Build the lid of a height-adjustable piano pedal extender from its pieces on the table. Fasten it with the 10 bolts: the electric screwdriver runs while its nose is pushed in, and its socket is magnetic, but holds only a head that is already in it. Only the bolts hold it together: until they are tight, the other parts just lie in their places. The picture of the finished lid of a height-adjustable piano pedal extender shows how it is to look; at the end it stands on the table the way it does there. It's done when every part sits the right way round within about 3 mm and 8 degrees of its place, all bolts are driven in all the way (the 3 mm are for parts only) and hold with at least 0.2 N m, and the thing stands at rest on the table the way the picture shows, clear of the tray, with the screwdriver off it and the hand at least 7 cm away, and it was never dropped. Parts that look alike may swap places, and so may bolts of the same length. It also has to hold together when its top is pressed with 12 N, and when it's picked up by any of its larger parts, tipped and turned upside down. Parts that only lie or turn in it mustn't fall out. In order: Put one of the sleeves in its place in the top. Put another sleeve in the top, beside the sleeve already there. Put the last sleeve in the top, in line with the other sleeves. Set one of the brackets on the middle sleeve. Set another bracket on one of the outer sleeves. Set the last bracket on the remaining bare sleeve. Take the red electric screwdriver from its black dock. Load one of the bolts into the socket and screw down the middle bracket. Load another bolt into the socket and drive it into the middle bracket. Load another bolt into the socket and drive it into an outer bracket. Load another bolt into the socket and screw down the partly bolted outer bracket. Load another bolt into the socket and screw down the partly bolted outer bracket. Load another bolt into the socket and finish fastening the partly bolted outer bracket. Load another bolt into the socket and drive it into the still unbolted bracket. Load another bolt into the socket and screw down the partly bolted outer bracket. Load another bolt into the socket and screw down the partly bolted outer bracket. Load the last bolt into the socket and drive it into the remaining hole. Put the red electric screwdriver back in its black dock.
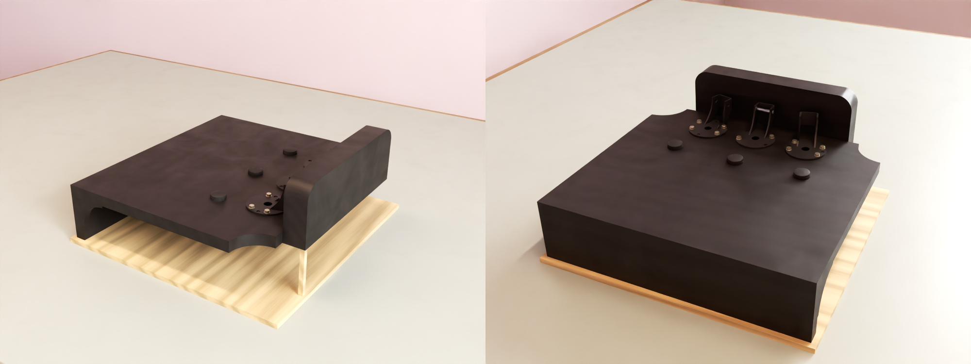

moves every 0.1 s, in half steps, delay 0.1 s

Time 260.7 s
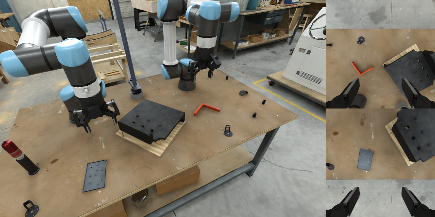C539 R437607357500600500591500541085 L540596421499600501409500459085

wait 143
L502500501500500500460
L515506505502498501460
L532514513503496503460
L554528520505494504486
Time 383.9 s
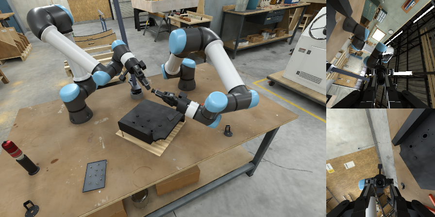C539 R476603423555546430501583555040 L488609415413474542499417445016

R514508484
R509506486
R506506487
R504504493
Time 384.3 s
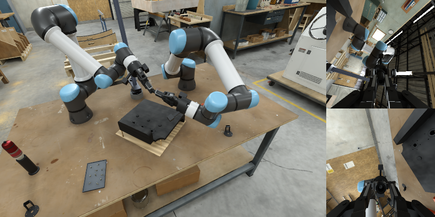C539 R479605419555546430501583555040 L488609415413474542499417445016

hold
hold
R500500500500500500460
hold
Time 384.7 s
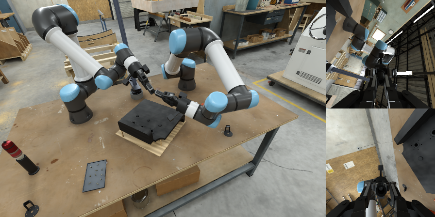C539 R479606419555546430501583555040 L488609415413474542499417445016

hold
hold
hold
hold
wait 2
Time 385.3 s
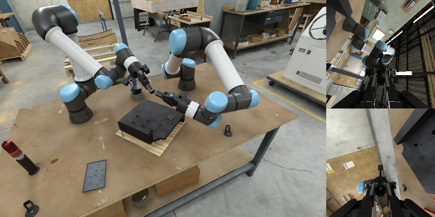C539 R479606419555546430500583555022 L488608415413474542499417445016

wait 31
L499502502500500500515
hold
hold
hold
hold
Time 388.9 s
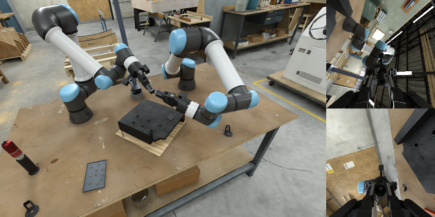C539 R479606419555546430501583555022 L488609415413473542499417445031

hold
L508502496
L522506490
L540514480501500498500
L561520469501502496500
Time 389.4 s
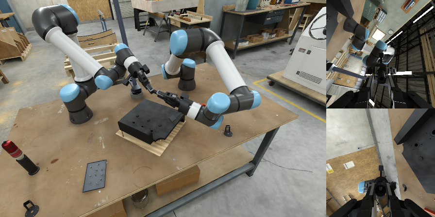C539 R479606419555546430501583555022 L492610412413474542498417445031

R501502498501502503500 L566522471506506494500
R504508495504502506500 L556522485514510484500
R509516492510504514500 L541520497518516477500
R512524489516506522500 L535518503521518473500
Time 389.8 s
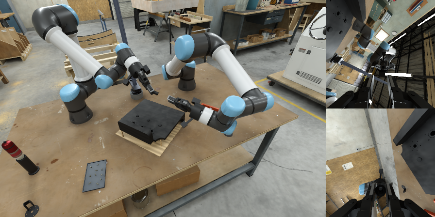C539 R480608418551551431498581558022 L505615409414480547485423438031

R513530487520508528500 L532520504521516473509
R513534487522510530500 L532518504519516473500
R512532489522508530500 L530518504518514470500
R513530487522508528500 L530518504518514470500
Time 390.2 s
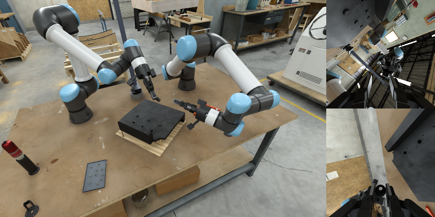C539 R483615415533570437485570570022 L512619409417490554463439430040

R513530487524508529500 L533518502518512470500
R514532488524510531500 L533522502517510468500
R514528490522508528500 L533520502517510468500
R512524489519508525500 L531518502517508468500
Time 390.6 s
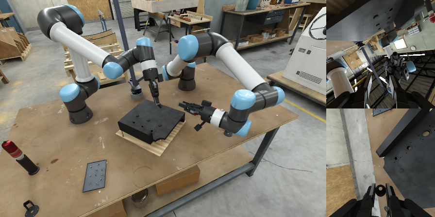C539 R486621412512585448477553582022 L519623410420501560445459427040

R509518490517506520500 L529516501515506467500
R506514494510504516500 L529514501515506467500
R506506496506502508500 L531516502516504465500
L533518502516502465500
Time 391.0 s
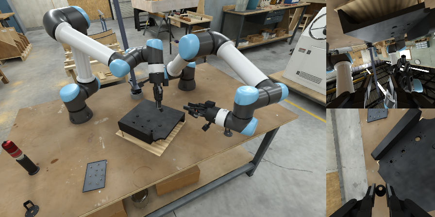C539 R488624411500590456474543587022 L526627410424513564434484426040

R500500500502500501500 L533518502514500465500
L531520502514500465500
L529518501512500464500
L528518499512498464500
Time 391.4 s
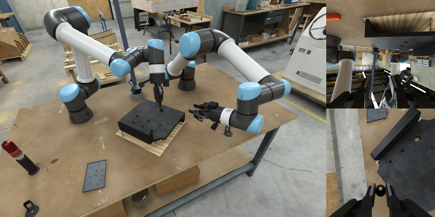C539 R488624411500590456474542587022 L533631411429525566434510426040

L530516499511496466500
L529516501511494466500
L528516503510494463500
L528516503510494463500
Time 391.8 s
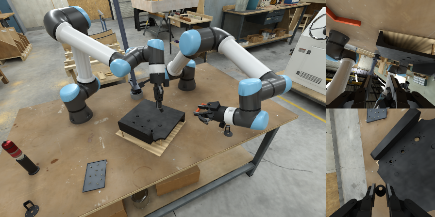C539 R488624411500590456474542587022 L539635411435537566442533425040

L528518503509492465500
L527518501509490465500
L527516501507488465500
L528516499507488465500
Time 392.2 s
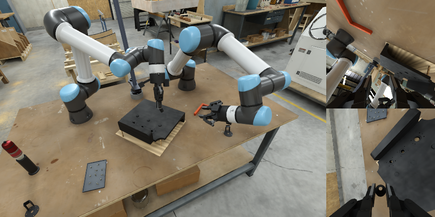C539 R488624411500590456474542587022 L545639411441548565459552425040

L528516499507488466500
L527516501507486466500
L527514501505484466500
L527516501505484466500
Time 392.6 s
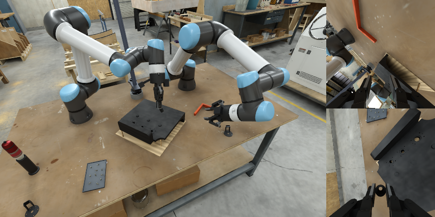C539 R488624411500590456474542587022 L551642411448558562482564425040

L528514499505484466500
L528514499504484468500
L527514501502482467500
L527516502502480467500
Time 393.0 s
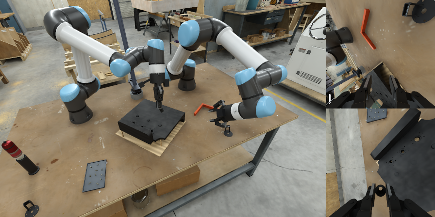C539 R488624411500590456474542587022 L557646411456568559508568427040

L525514500502480467500
L527514501502480469500
L527512502502478469500
L528516503500478468500
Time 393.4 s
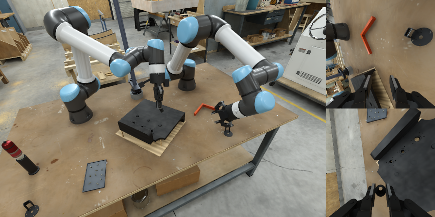C539 R488624411500590456474542587022 L563649411464576554535565432040

L527516501499478470500
L525512500499478470500
L525512500499476470500
L523512501497474472500
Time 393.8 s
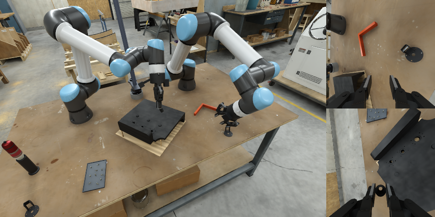C539 R488624411500590456474542587022 L569652412473583549560554441040

L523514501497474472500
L523516499496476473500
L523516499496474473500
L525514500494474473500
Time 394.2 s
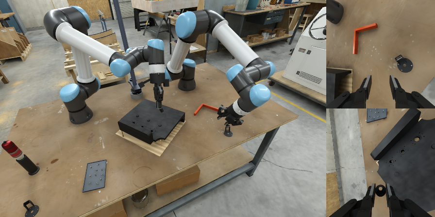C539 R488624411500590456474542587022 L574655412481589542580539454040

L525512500494474473500
L525512500494472473500
L525510500495474475500
L525512500495474475500
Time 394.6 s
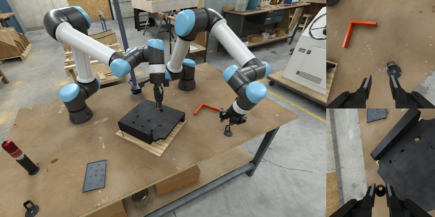C539 R488624411500590456474542587022 L580658411491593536593520471040

L523512499494474475500
L519510500494478479500
L516508501495482484500
L513506500496488488500
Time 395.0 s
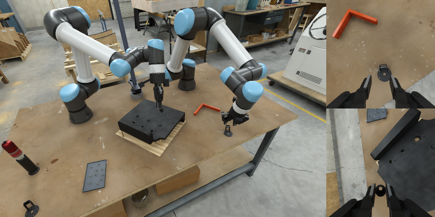C539 R488624411500590456474542587022 L584661412500595532599505487040

L506504500499492491500
hold
L501500498
hold
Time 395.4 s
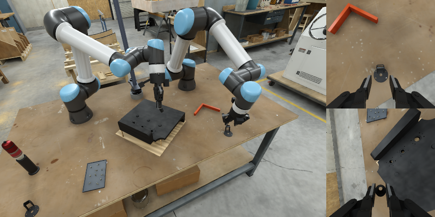C539 R488624411500590456474542587022 L585661411502595531600501491040

L500500500
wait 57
R496502501501500503500
R482508504504502506500
R461516510508504513500
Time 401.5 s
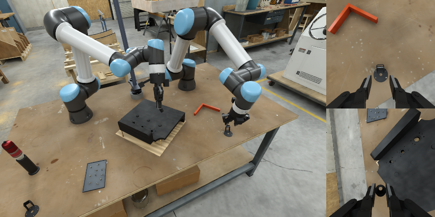C539 R487625411499590457474541587022 L585661411502595531600501490040

R437526517514506521500
R424532521519508525500
R419532524522510528500
R415532522524510531500
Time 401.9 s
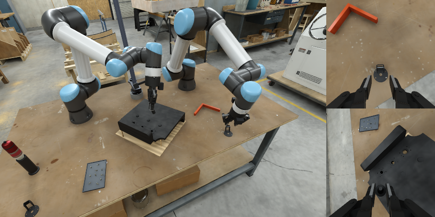C539 R473631415484593467473528592022 L585661411502595531600501490040

R412532524523510533500
R417534523522510530500
R428538521520508528500
R443540513516506522500
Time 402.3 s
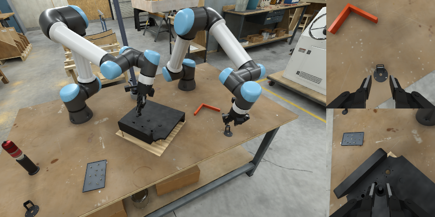C539 R455638420462591484476507597022 L585661411502595531600501490040

R463544503508504513500
R482542496
R491536495
R495526496500500500500
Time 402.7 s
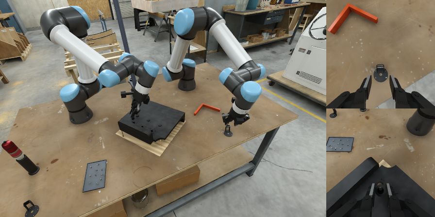C539 R448647420454588490478499597022 L585661411502595531600501490040

hold
hold
hold
hold
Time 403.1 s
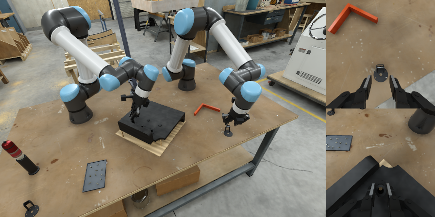C539 R448649420454588490478499597022 L585661411502595531600501490040

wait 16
R501504498
R501508498
R500510500
R500508500
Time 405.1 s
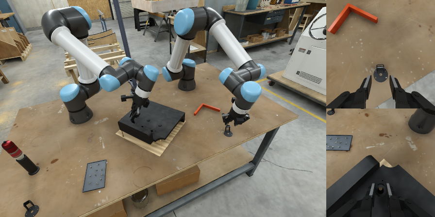C539 R448650420454588490478499598022 L585661411502595531600501490040

R498508499
R498508499
R500506500
R500506500
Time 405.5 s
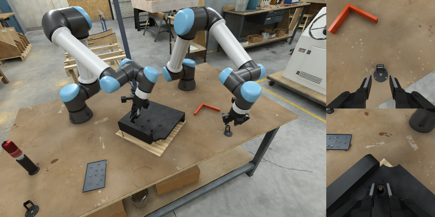C539 R448652420454588490478499598022 L585661411502595531600501490040

R500508500
R500508500
R500498500
hold
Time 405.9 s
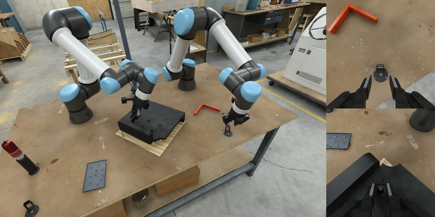C539 R448653420454588490478499598022 L585661411502595531600501490040

hold
R500502500
hold
hold
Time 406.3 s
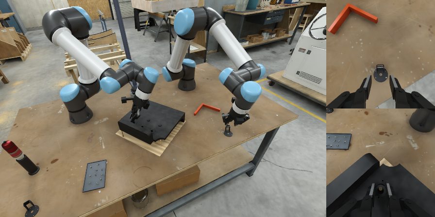C539 R448653420454588490478499597022 L585661411502595531600501490040

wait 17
R500502500
R500504500
R500506500
R500508500
R500508500
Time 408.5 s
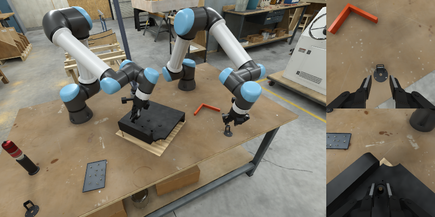C539 R448654420454588490478499597022 L585661411502595531600501490040

R500508500
R500506500
R498506499
R500504500
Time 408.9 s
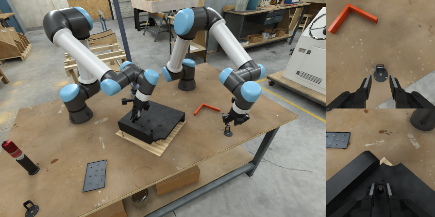C539 R448655420454588490478499597022 L585661411502595531600501490040

R500504500
hold
hold
hold
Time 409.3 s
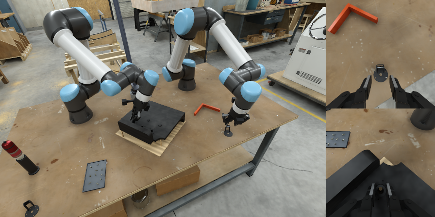C539 R448656420454588490478499597022 L585661411502595531600501490040

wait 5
R500500500501500503514
R500500500501500503509
R500500500500500500500
hold
hold
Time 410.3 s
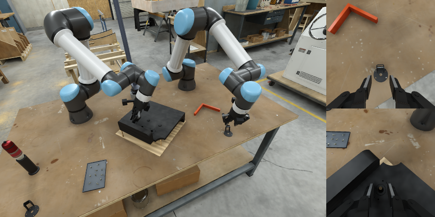C539 R448656420454588490478499597031 L585661411502595531600501490040

hold
R500498500
R500488500
R502476501
R502462501
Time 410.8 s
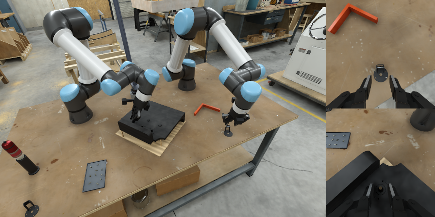C539 R448654420454588490478499597031 L585661411502595531600501490040

R500458500
R501464498
R501476498
R500488500
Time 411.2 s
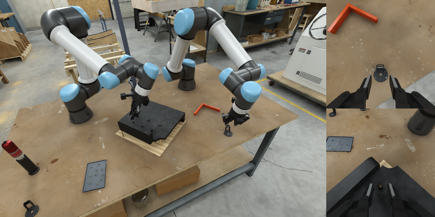C539 R448646420454588490478499597031 L585661411502595531600501490040

hold
hold
hold
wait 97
L501508504500498500500
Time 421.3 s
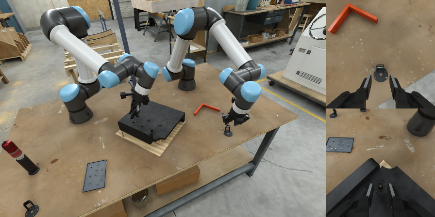C539 R448646420454588491478499597031 L585661411502595531600501490040

L501524509501494498500
L501538515501494498500
L501544517501496498500
L501538515
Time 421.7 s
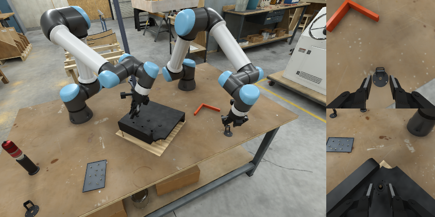C539 R448646420454588491478499597031 L585668414502595532600500494040

L501528511
L500520506
L498516506
L499510504
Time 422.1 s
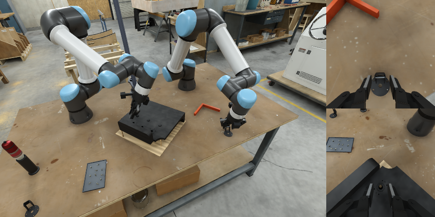C539 R448646420454588491478499597031 L585673416502595532600500494040

L501504503498498499500
hold
L500500500500500500500
hold
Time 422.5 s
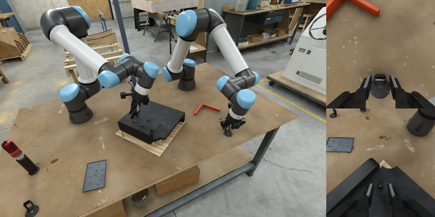C539 R448646420454588491478499597031 L585674416502595532600499495040

L500500500500500500460
hold
hold
hold
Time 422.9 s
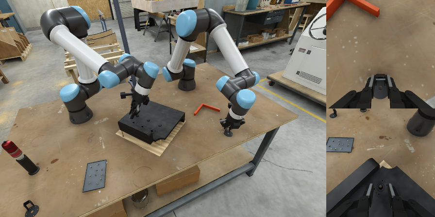C539 R448646420454588490478499597031 L585674416502595531600499495023

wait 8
L500498500
L500488500
L500474500
L500460500
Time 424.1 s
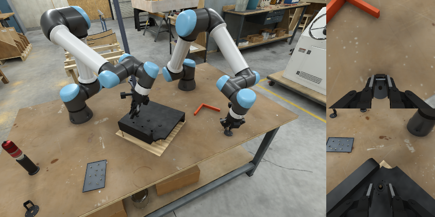C539 R448646420454588491478499597031 L585671416502595531600499495023

L497454501
L498460499
L501474498
L500488500
